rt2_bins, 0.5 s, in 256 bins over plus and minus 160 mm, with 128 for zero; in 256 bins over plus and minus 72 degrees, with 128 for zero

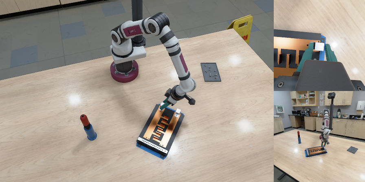R 316 130 40, -26 -27 -93, -72 70 0, 30. Camera 839 -153 972, -57 15 -81, 29 96 -2

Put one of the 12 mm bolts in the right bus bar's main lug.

0 130 132 139 129 129 132 158
